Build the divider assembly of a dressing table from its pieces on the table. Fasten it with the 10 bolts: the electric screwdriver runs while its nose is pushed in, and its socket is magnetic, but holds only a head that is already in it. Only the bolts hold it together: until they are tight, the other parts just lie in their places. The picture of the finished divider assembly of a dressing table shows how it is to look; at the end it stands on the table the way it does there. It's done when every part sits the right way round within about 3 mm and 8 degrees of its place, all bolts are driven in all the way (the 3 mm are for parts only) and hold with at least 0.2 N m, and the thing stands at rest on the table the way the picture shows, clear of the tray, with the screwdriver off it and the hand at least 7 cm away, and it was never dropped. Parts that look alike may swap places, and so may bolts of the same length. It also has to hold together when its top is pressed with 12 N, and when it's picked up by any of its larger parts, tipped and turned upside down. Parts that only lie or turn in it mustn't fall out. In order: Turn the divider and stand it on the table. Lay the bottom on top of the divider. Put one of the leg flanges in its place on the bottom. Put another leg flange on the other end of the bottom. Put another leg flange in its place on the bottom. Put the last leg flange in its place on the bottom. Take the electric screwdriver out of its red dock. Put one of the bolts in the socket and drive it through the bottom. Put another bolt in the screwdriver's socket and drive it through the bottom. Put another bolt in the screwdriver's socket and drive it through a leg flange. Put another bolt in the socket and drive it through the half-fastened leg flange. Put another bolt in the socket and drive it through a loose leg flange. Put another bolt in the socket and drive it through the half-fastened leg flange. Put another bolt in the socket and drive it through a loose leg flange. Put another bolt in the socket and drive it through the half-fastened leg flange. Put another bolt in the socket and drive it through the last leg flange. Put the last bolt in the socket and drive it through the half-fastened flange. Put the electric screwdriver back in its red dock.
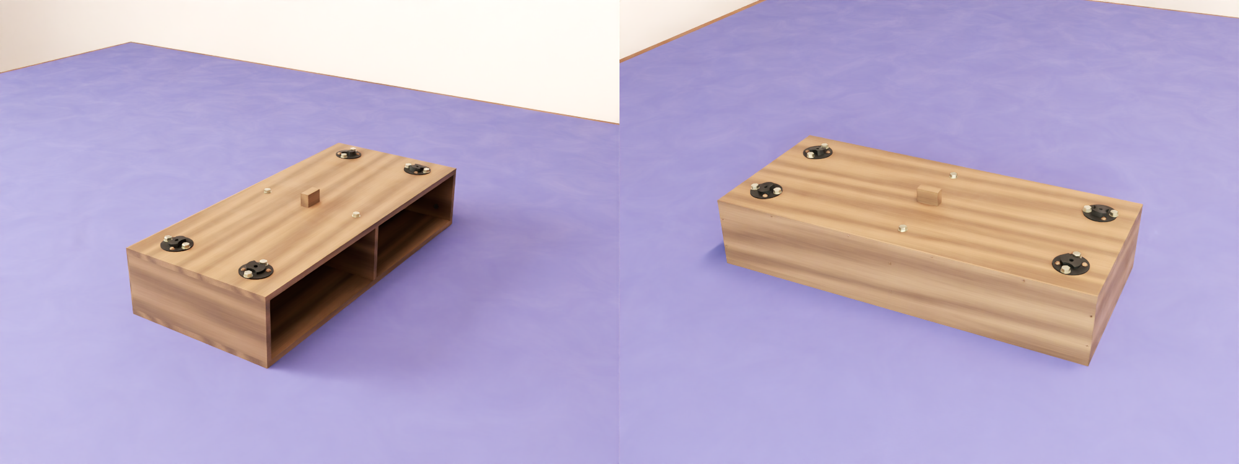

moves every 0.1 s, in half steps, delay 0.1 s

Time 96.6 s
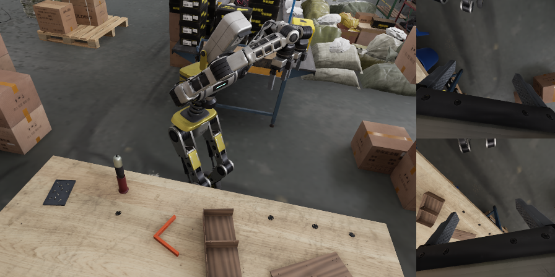C540 R589645518500600500563500578110e526623503 L627664588499600500564500577110e601629652

R483500480500508500500 L500498468499508498500 B509500501
R487500485 L499500477 B521500502
R499502490500502500500 L504502486500502500500 B535500504
L505502496 B546500506
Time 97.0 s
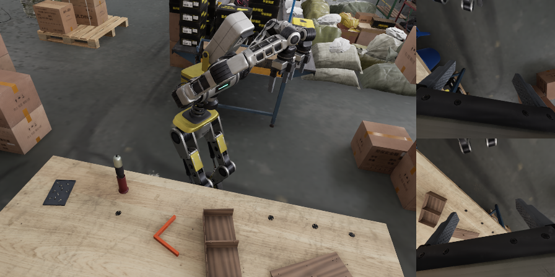C540 R590645511501600501566499575110e527623495 L631664579500600500566500575110e603626645

R504502501501500502500 L503502503 B555500507
R503500501 B560500507
R503500501 L503500501 B562500507
B562501507
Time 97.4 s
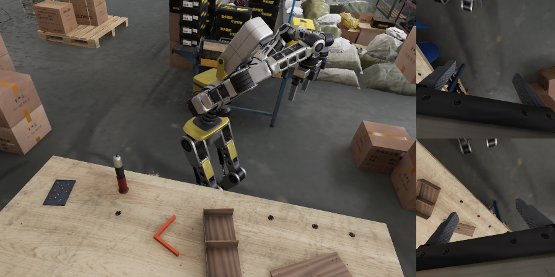C540 R610645497500600501565499576110e545623481 L650664566500600500565500576110e619626632

R501500502 L501500502 B558501507
B551500506
R498498501 B542500505
R494498500 L496498499 B531500504
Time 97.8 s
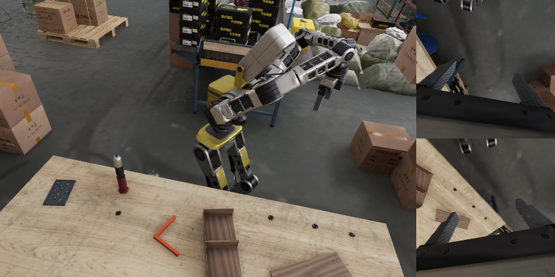C540 R630645483500600501563500578110e567623465 L669665552500600500563500577110e637626618

R496498499 L497498499 B517500502
R496498499 L497498497
R494498500 L497498497
R496498499500502500500
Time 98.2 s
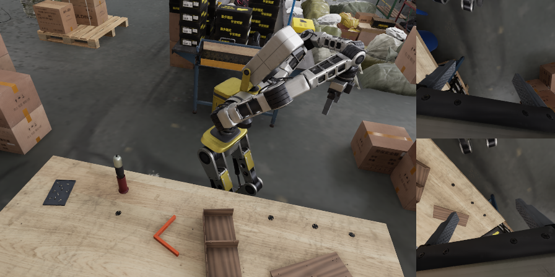C540 R635645478500600501563499578110e574623459 L674664548500600500563500578110e644626612

hold
R501502497 L501500497500502500500
hold
R498500501
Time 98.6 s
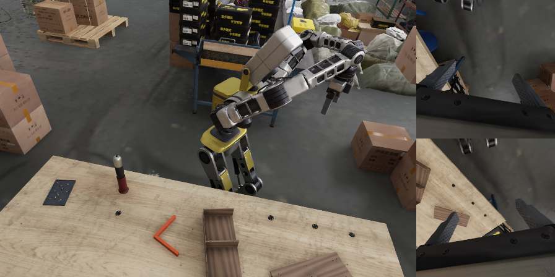C540 R635645478500600501563499577110e573623459 L673664548500600500564500577110e643625612

hold
hold
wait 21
R499500498 L501500497 B501500495
R496500493500502500500 L501500489500502500500 B503500487
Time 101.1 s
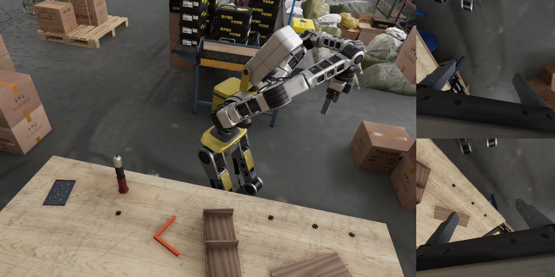C540 R634645478500600501563499577110e573623459 L673664548500600500564500577110e643625612

R489500485500506500500 L501500478500506500500 B505500478
R485502480500508500500 L501500470500508500500 B506500469
R480500479500508500500 L497500467500508500500 B508500461
R479500482500508500500 L497500467500508500500 B510499453
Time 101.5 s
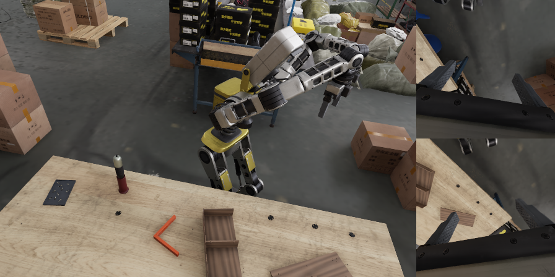C540 R630645470500600501571500571110e567623454 L675664536500600500571500571110e650624602

R481500481500506500500 L498500469500506500500 B511499445
R482500483500506500500 L496500470500506500500 B513499438
R481500487500506500500 L494500475500506500500 B514499433
R484500491500506500500 L495500479500506500500 B515499429
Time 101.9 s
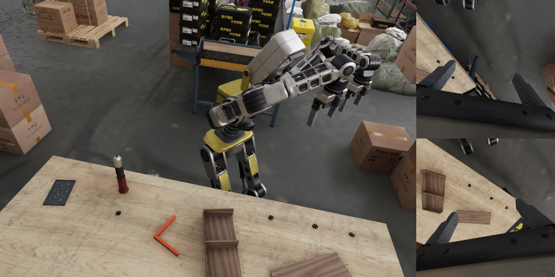C540 R616645452500600501584500554110e552623447 L674664507500600500584500554110e661621577

R485500492500506500500 L494500481500506500500 B515499425
R485498494 L493500485 B516499421
R488500496500502500500 L494500489500504500500 B517499419
R492500496 L495500491 B517499419
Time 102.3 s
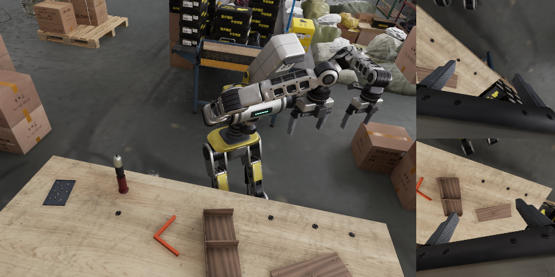C540 R595645435500600501595499530110e532623445 L666664472500600501595500530110e670620543

R495500497503502501500 L496500495 B517499419
B517499420
R501500502500500500500 B516499422
R504500501 L503500503 B515499426
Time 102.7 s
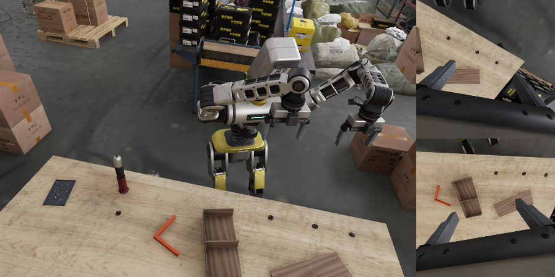C540 R572645423500600502600499505110e513624448 L650664441500600501600500504110e672620509

R509500501498498501500 L507500508498498501500 B514499430
R513500500500496500500 L512500511498496501500 B514499435
R515500499500496500500 L514500510500496500500 B512499442
R516500497500496500500 L516500511500494500500 B511499449
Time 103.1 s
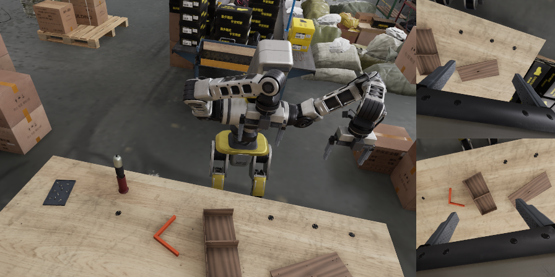C540 R553645418501600501599499485110e500624455 L632664420500600500599500484110e668621482

R520498497500494500500 L520500514500494500500 B509500456
R522498497500494500500 L523500513500494500500 B508500464
R526500495500494500500 L525500513500494500500 B506500472
R526500495500492500500 L526500514500492500500 B504500481
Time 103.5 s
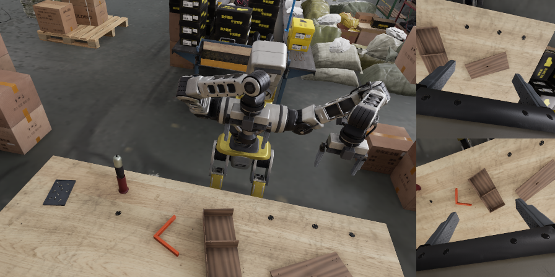C540 R543645416501600501597499475110e495624459 L622664410500600500597500475110e665622467

R526500495500492500500 L527498518500492500500 B501500491
R528500495500492500500 L529500518500492500500
R525500494498492501500 L526500514500494500500
R515500495 L518500509500496500500
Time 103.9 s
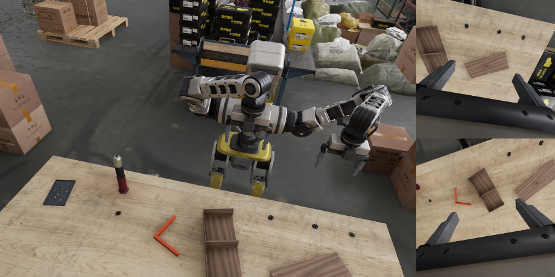C540 R545645414501600501597499477110e499624459 L624664410500600500597500477110e667624466

R506500498500498500500
R502500499 L501500502
hold
hold
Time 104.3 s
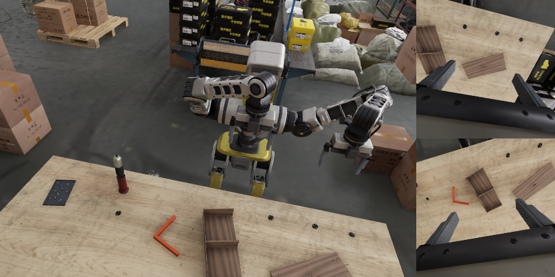C540 R547645414501600501598499480110e501624458 L626664412500600500598500479110e669625468

L503500501
hold
L500500500
hold
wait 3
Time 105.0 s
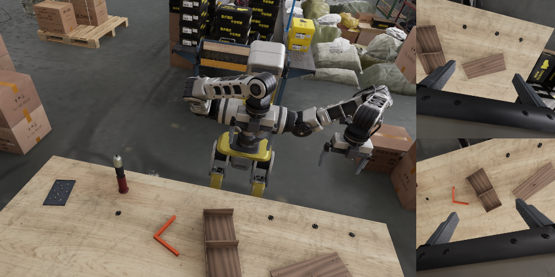C540 R547645414501600501598499480110e501624458 L627664412500600500598500479110e669625468

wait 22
L502500499
L503502495498500501500
L507504489494500502500
L511504484491498503500e509506508
L513506477487498504500
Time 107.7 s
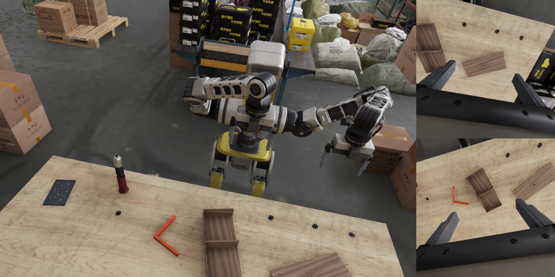C540 R547645414501600501598499480110e501624458 L628665410499600497598500479110e670626468

L517508469485500505500e512508511
L523510461481500506500e513510515
L529508454477498508500e518514515
L532510451473498507500e522520516
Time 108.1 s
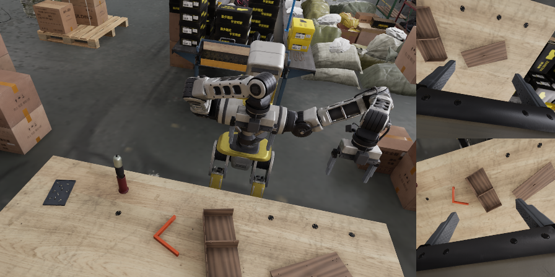C540 R547645414501600501598499480110e501624458 L632666403495599485598502480110e672628470

L536510445470500506500e525522517
L542510442468502506500e525526517
L545510438466504505500e525530519
L547510438461504503500e527534518
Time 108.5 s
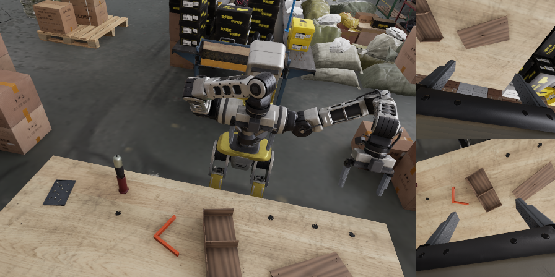C540 R547645414501600501598499480110e501624458 L640669391490592463598503479110e677633474

L548510435458506501500e527536518
L548510435458508500500e526540514
L545510434456510496500e525544511
L538508437454512494500e524548509
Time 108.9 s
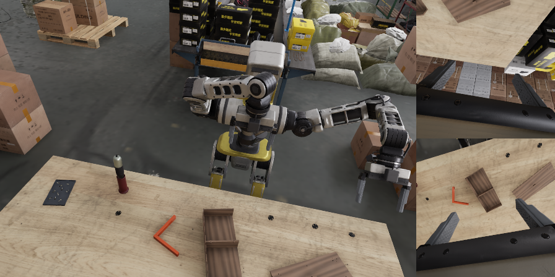C540 R547645414501600501598499480110e501624458 L651671377487577438596496474110e683641477

L529508442453516493500e523550507
L518506446450518489500
L506504447449520488500
L490502453446524484500
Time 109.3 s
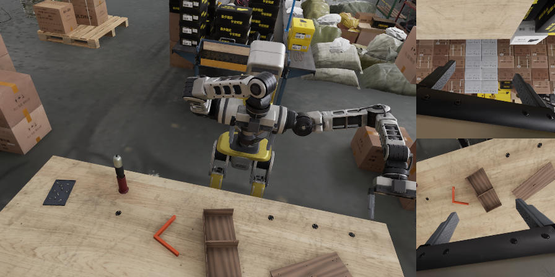C540 R547645414501600501598499480110e501624458 L656672364482551416592478466110e688652478

L478496459443526481500e509552490
L463486466440526480500e508556485
L452474472435528476500
L443464481429530471500
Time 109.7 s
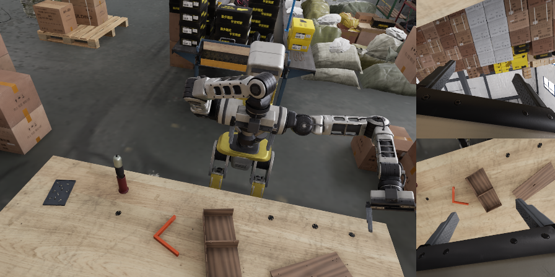C540 R547645414501600501598499480110e501624458 L650671356469516406579450465110e691664476

L438458491427528465500
L432456500428526463500
L429462507432526460500e487544456
Re497498499 L423474515435528457500e485528455
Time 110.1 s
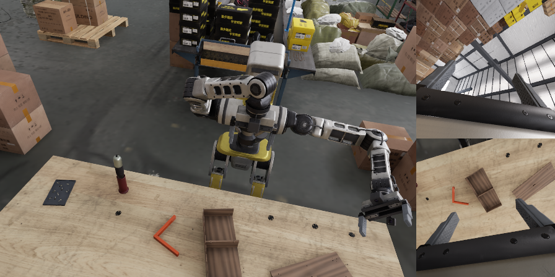C540 R547645414501600501598499480110e501624458 L636662354448479417555418487110e690676469

L417484522436528454500
L406494529434530448500
L407510531442530448500e477510451
L412530534449532448500
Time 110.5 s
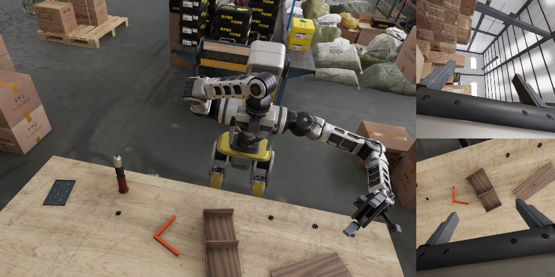C540 R547645414501600501598499480110e501624458 L618660359424469444524405521110e686683459

L415542535450534447500
L420558533454534444500e471496453
L431568532456536443500
L444574529459536440500
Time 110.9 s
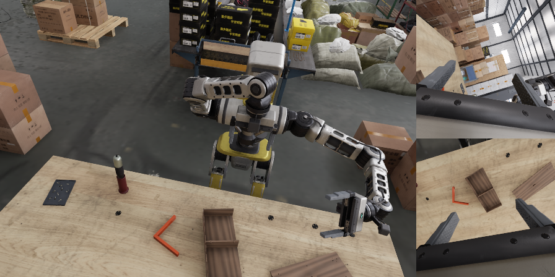C540 R547645414501600501598499480110e501624458 L600670366404490474495415553110e680683448

L460582524464534438500e470480460
Re500500500 L475582519469532439500
L491580511471532438500e469472464
Re504504501 L508576504475530439500
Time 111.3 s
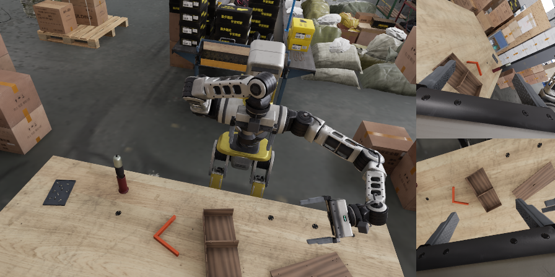C540 R547645414501600501598499480110e501624458 L592688371405531497478439576110e674680439

L520564497478526440500e471468472
Re503504501 L533558493480522441500
L543544490483520443500
L550536485487518443500
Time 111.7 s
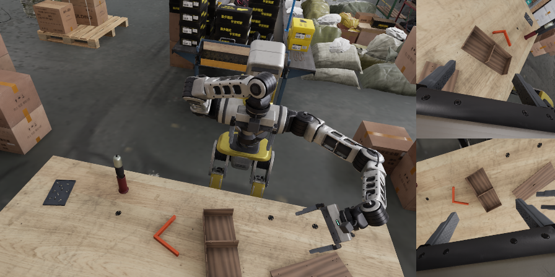C540 R547645414501600501598499480110e501624458 L598701371428569506472464589110e668674433

L553520482488514447500e473462482
L556512483490510451500
L556502483491508454500
L554496484492506458500
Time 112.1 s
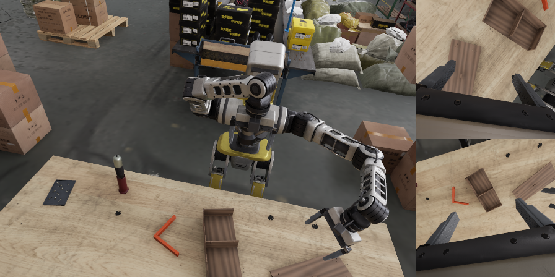C540 R547645414501600501598499480110e501624458 L610705367460592505471483594110e662667429

L550490485494504462500
L544488487495504466500
L539486489497502472500
L532486494497500478500
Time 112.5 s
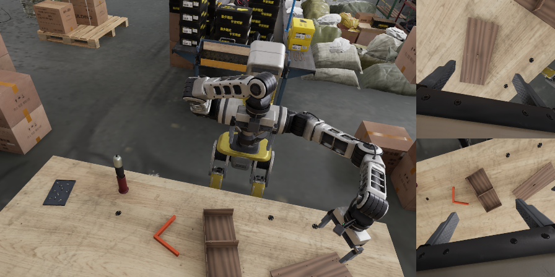C540 R547645414501600501598499480110e501624458 L620703364487599501471495596110e658662427

L526488495498500482500
L518490496499500485500
L511494496499500492500
hold
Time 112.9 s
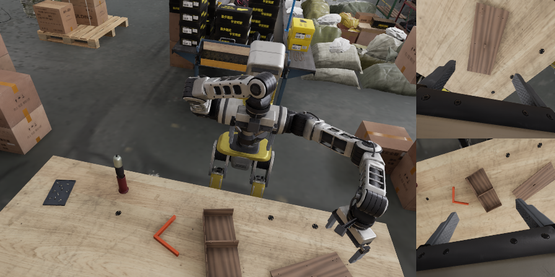C540 R547645414501600501598499480110e501624458 L625701363499600500471499596110e656659427

hold
hold
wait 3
R500500500500500500460 L500500500500500500460
R499514496500506500460 L500512500500500500460
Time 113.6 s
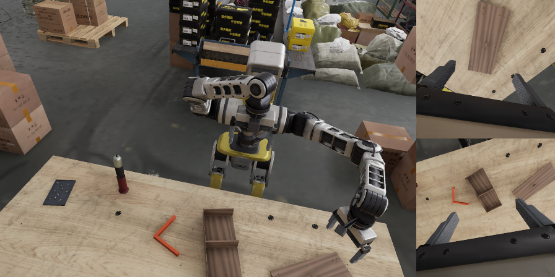C540 R547645414501600501598499480110e501624458 L626701363499600500471500596110e656659427

R495536491500514500460e482500504 L500530500500500500460
R491560486500524500460 L500554500500500500460
R490578482500532500465 L501572502500500500465
R490592476500536500500e468524487 L500584500
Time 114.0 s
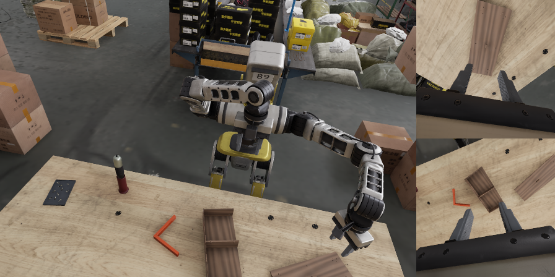C540 R546652412501600501595500470035e497625458 L626707363499600500471500596035e657662427

R489596474500538500500 L500590500
R489598474500540500500 L500592500
R487598475500540500500 L499594498
R488598477500538500500 L499592498
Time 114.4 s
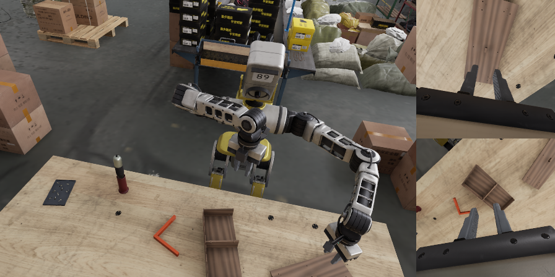C540 R544673407501600501583500444030e491631455 L626726363499600500471500596030e659669427

R488600477500538500500 L499588498
R488600477500540500500 L500580500
R490600476499540498500 L501570502
R490600478497538499500 L501554502
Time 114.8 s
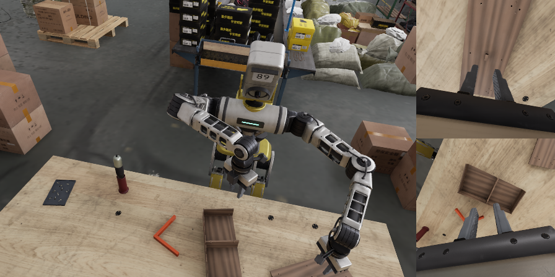C540 R541695401500600501562501422030e488639450 L625745363499600500471500596030e658677426

R488598477498538501500 L500540500
R486598477500540500500 L500524500
R487600475500540500500e508540480
R488600477498538501500
